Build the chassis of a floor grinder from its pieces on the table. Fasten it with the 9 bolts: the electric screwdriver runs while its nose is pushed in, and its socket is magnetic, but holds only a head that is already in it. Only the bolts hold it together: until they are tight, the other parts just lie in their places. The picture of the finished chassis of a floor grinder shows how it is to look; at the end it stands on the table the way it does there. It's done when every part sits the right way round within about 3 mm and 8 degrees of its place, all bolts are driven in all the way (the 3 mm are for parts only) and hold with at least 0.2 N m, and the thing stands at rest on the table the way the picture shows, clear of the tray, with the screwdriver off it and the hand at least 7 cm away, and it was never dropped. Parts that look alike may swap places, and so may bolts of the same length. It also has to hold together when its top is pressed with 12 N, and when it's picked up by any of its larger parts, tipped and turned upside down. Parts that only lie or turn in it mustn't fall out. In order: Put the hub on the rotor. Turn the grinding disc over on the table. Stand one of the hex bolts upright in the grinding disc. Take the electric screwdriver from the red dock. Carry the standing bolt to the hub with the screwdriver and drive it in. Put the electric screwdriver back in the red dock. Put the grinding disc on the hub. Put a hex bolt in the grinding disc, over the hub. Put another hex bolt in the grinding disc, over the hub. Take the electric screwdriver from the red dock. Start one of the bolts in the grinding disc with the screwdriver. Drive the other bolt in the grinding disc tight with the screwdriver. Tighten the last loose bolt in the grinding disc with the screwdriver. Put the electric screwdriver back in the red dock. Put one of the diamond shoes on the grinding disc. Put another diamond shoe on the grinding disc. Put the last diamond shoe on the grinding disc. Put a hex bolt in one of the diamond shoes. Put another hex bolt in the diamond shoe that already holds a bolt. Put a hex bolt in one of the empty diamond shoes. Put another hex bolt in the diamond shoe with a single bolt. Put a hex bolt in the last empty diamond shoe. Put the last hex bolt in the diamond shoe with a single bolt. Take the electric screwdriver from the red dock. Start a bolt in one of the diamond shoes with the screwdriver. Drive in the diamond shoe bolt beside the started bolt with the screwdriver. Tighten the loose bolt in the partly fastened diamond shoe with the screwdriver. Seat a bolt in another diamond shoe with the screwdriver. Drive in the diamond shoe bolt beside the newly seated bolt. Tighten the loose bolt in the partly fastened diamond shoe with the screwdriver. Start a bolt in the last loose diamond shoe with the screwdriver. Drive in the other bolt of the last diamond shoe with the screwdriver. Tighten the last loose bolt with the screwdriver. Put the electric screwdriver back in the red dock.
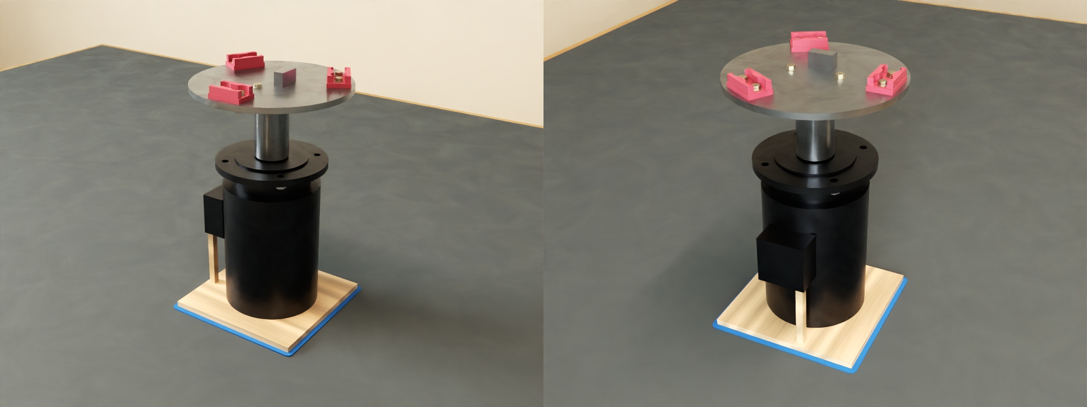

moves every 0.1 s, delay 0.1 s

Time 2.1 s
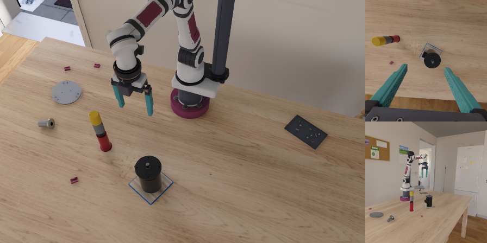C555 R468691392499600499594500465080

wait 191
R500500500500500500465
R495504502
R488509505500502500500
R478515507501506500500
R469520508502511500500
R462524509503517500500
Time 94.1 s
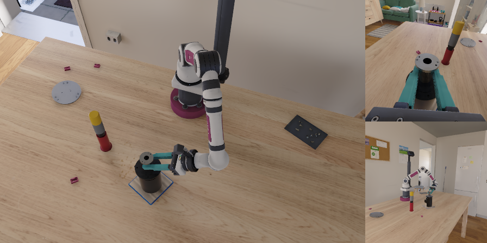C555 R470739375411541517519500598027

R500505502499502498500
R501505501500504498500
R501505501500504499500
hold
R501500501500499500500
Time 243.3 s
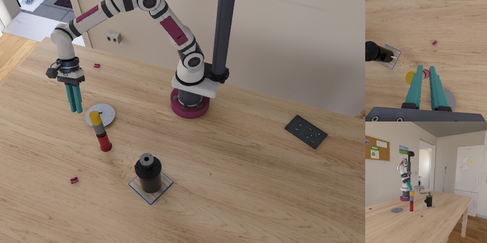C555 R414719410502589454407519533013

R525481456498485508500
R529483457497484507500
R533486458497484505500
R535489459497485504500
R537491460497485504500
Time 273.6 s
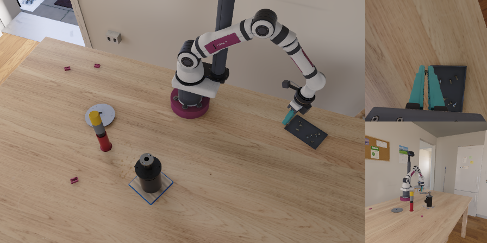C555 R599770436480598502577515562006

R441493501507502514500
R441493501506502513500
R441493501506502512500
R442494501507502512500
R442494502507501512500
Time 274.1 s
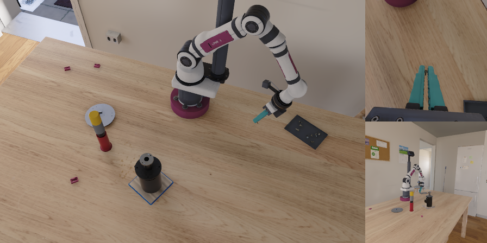C555 R572766436462591513575523562006

R443495502507501512500
R443494502507501511500
R442495502508500511500
R442495503508499510500
R443495504508499510500
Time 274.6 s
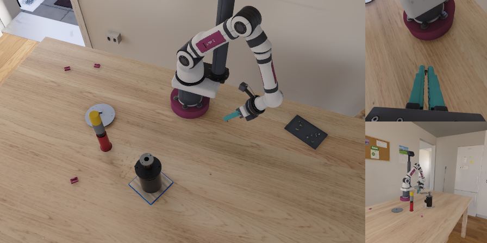C555 R538763437445579527572528564006

R444494505509499509500
R444495506510499508500
R444495506510498507500
R444496506511497507500
R444496507511497505500
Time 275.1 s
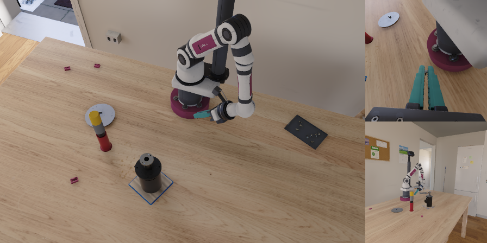C555 R509761439436566539568525569006

R445496508511497504500
R445496509511496503500
R446497510511496502500
R446498511510496501500
R446499511509495500500
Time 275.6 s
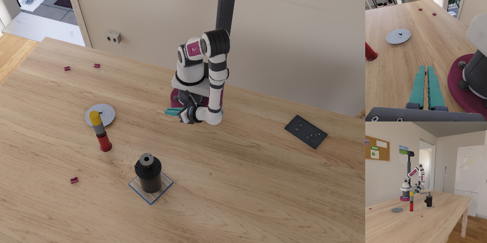C555 R480759444432555549565512575006

R446502511508495499500
R446505511508496499500
R446507509507497500500
R447508507506498501500
R447509505506500504500
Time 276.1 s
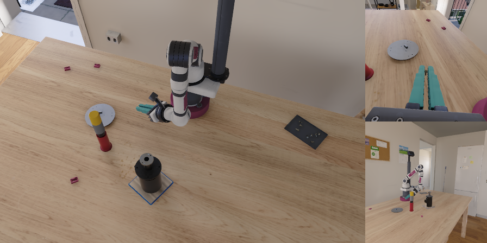C555 R451761450432550554562499579006

R446510504505502506500
R447510505505503508500
R451510506505504509500
R458513507504504510500
R467516507503504508500
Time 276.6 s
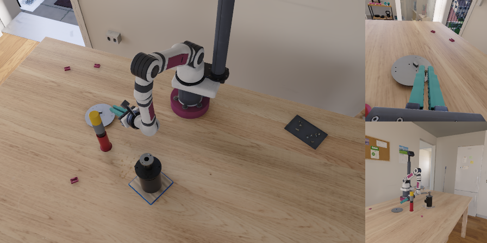C555 R424766453432537564568499573006

R479518506503503505500
R491518503501501503500
R498513500
R500506499
hold
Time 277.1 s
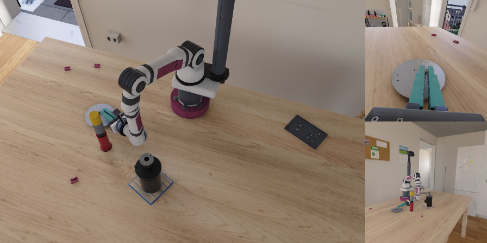C555 R417774455432530567571502571006

hold
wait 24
R500501500
R499503501501500499500
R499504501
R500503500
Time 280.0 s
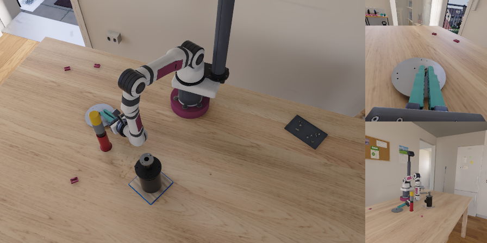C555 R417775455432530567571500571006

R500502499
R500502500
R500502500
hold
hold
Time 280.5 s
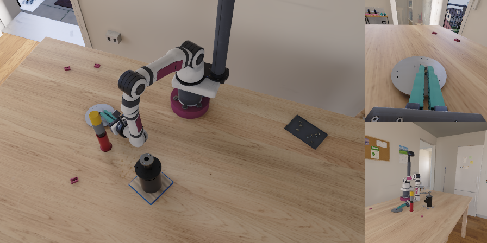C555 R417776455432530567570501571006

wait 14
R500501501
R500503500
R500504500500500500515
R500503500500500500507
hold
R500500500
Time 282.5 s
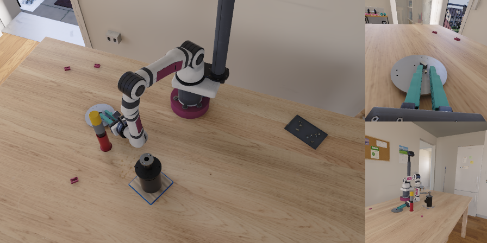C555 R417777455432530567570501571021

hold
hold
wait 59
R500498500
R500495500
R502490501499500499500
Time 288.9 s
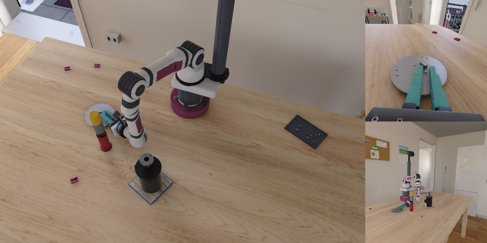C555 R417776455432530567570501571013

R504485501498500497500
R509483503494501491500
R515485504489503486540
R518487503484504483540
R517487502480506483540
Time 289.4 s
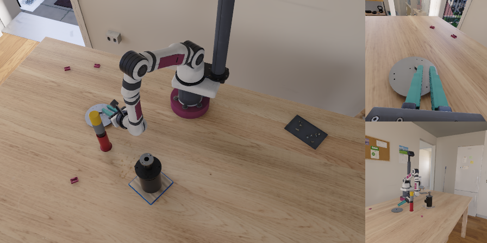C555 R422770456439548563572498570013

R513486499478508485540
R510486496477509488500
R508486493477510491500
R506486491477512493500
R504487489477514494500
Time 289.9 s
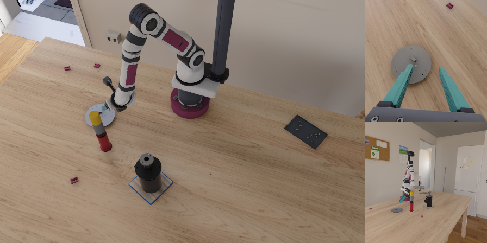C555 R428762453464584541583509556056

R502488488477515495500
R501487486478516496500
R500487484479516496500
R499486482479515496500
R498486480479514496500
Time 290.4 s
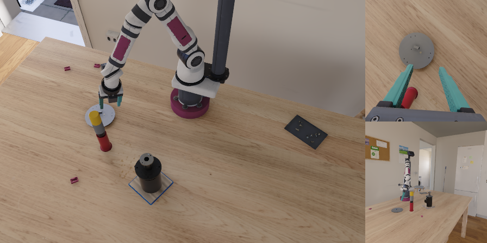C555 R429756446478596516594517528056

R498486479479514495500
R498486478478514494500
R498486478477513494500
R497485477477513494500
R498485477477512494500
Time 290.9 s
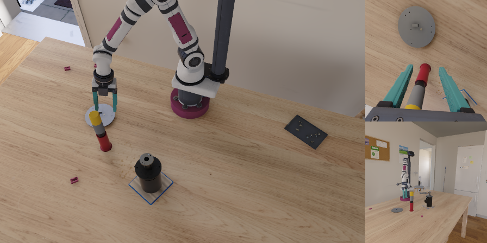C555 R428748434487597482599513497056

R499487478478511495500
R498489479480509496500
R496492480483506497500
R496498483490504498500
R497504486
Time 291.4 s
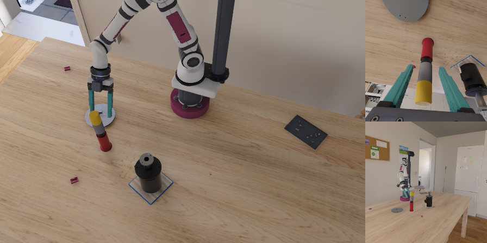C555 R426742423488587452598502479056

R499504491499500500500
hold
hold
hold
hold
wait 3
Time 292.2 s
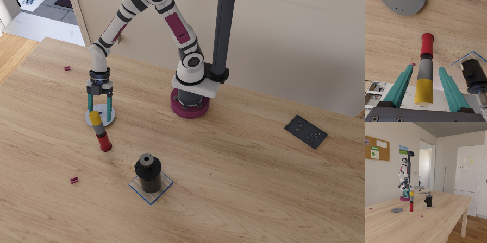C555 R426743420488586451598501478056

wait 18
R499502498
R498505492
R497508487
R497509486
R497508486
R497507487
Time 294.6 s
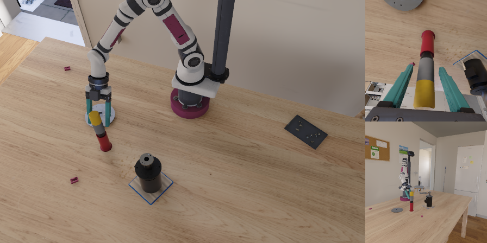C555 R425747415488586451598501478056

R498505490499500500500
R499504494
R499502496
hold
hold
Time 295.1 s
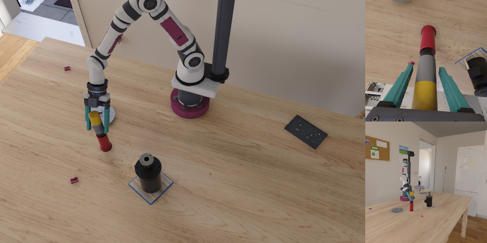C555 R424749411489586450598500478056

R500500500500500500460
R500500500500500500460
R500500500500500500460
R500500500500500500460
R500500500500500500461
hold
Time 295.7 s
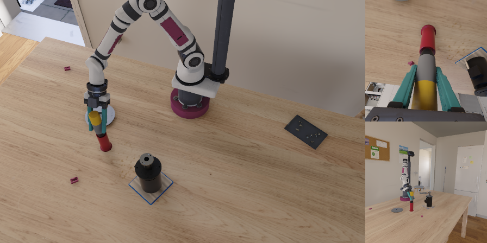C555 R424749411489586450598500478038

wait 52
R500499500
R500497500
R500491500
R500483500
R500472500
R499462500
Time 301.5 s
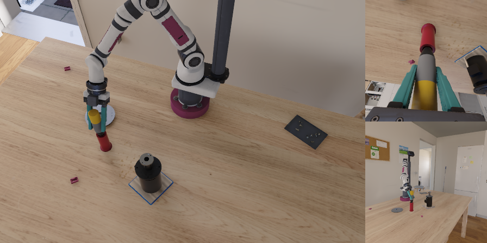C555 R424745411488586450598501478038

R499455499
R499451500
R497459511498503502500
R493474526497507505500
R490493538497510505500
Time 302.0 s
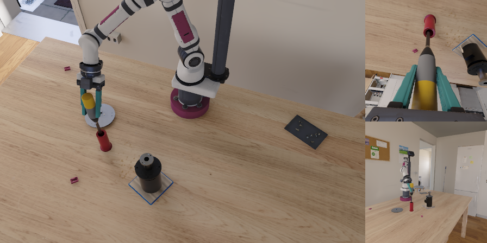C555 R423724412486586450597502476038

R488508545500512503500
R489518547502513501500
R491524546503513499500
R494527543502513497500
R495528539502512495500
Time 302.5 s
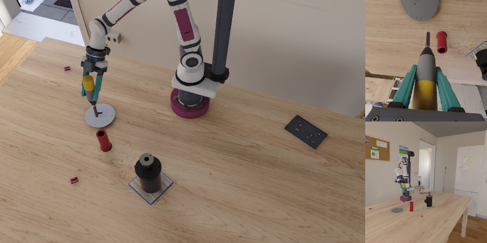C555 R417728434472584453590506457038

R496527531501510496500
R497526521501507497500
R499523511500505498500
R500518505
R501511502
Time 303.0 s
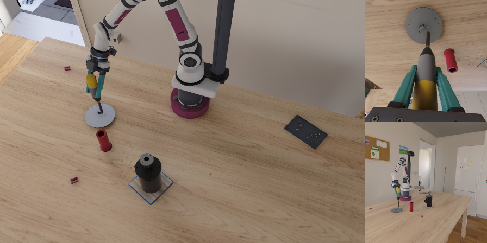C555 R415743448470586458582501443038

hold
hold
hold
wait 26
R500501503
R501503505
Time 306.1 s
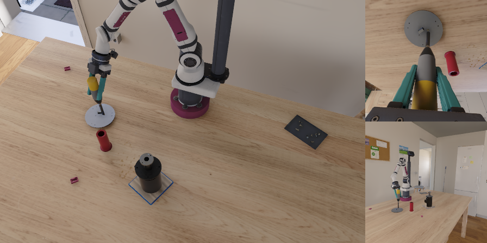C555 R415745448470586458582501443038

R501503504
R501503501
R500502500
R500501500
R500501500
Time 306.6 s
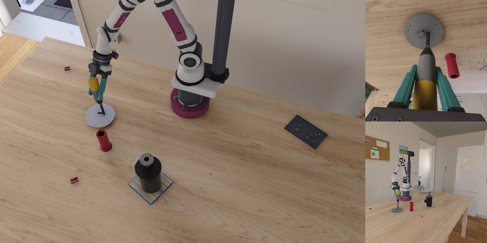C555 R416747450471586458582501443038

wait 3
R500501500
hold
R500502500
R500503500
R500503500
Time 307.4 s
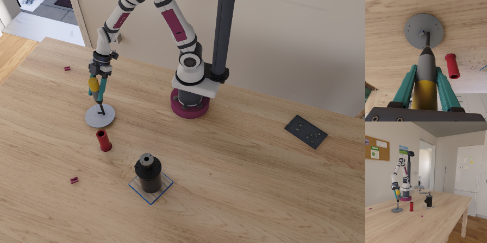C555 R416747450470586458582501443038

R500503500
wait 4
R500501500
hold
R500500500
hold
hold
hold
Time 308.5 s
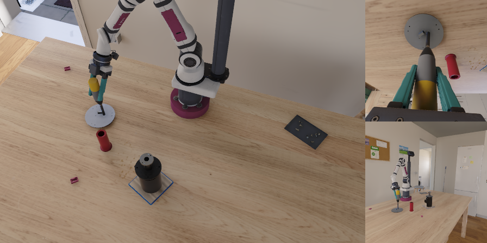C555 R416748450470586458582501443038

hold
hold
hold
hold
hold
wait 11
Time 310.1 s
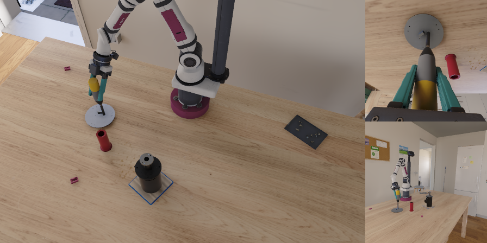C555 R416748450470586458582501443038

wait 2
R500500500
R500499500
R500497500
R500495500
R500492500
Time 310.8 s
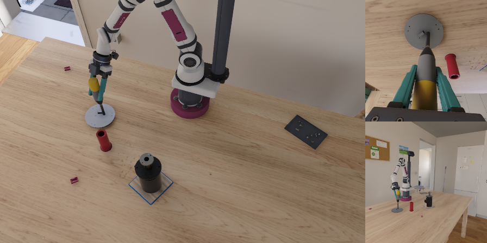C555 R416747450471586458582501443038

R500490500
R500490500
R499491501
R499492500
R500493500
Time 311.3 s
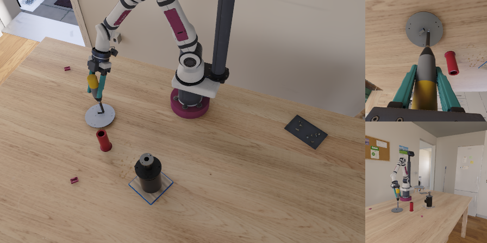C555 R416743450471586458582500443038

R500495500
hold
hold
hold
hold
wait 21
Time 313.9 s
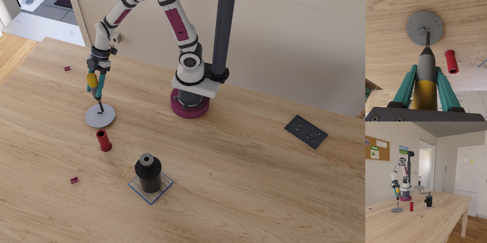C555 R415741450470586458582501443038

hold
hold
hold
hold
hold
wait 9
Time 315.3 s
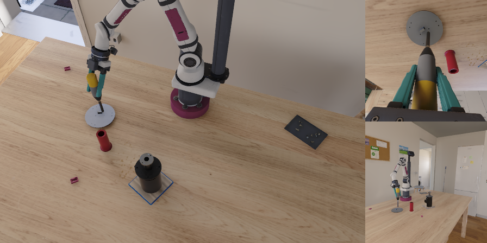C555 R415741450470586458582501443038

hold
hold
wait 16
R503497496
R507493490
R512488482500498499500
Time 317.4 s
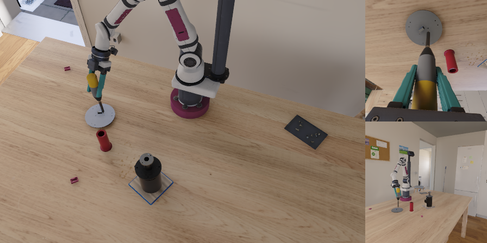C555 R416741448470586458582501443038

R518482473500496499500
R522477466500495499500
R525475463500495498500
R526473462500494498500
R526472461500493498500
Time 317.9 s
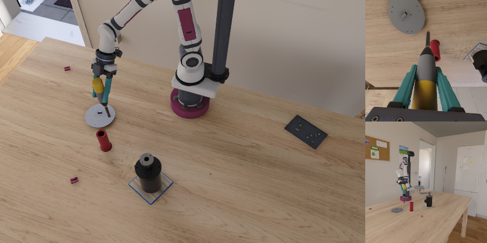C555 R429729431476587458586500450038

R526472461500493498500
R526473462500494499500
R526473462500494500500
R526472461500494500500
R526471461500494500500
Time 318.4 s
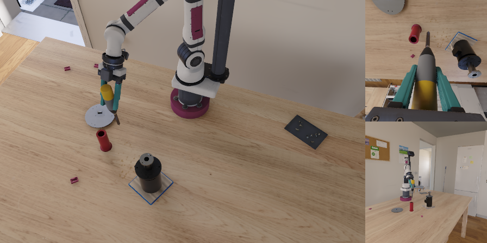C555 R442715411481589458591500459038

R526472461499495500500
R527473461499496501500
R527472460499496501500
R527472460498496502500
R527473461498497502500
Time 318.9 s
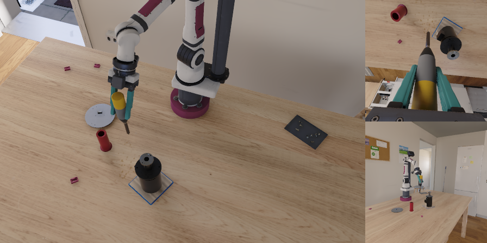C555 R456701391481588457594503465038

R528476461497499501500
R527481461496500499500
R524489465496501498500
R521498471497502498500
R514506480
